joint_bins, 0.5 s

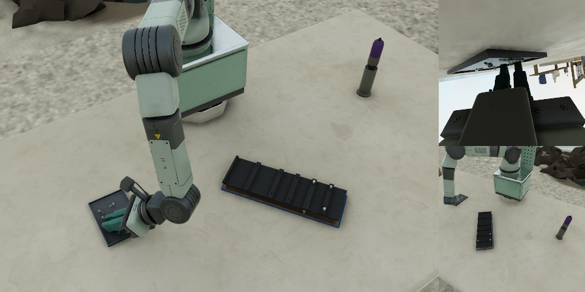R joints 37 74 9 89 -76 67 -17, 302 -420 23, -55 -62 -55, 75 -66 0, 11. Camera 944 -500 898, -59 36 -72, 53 85 -1

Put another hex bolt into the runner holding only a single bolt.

128 129 128 127 128 128 128 0
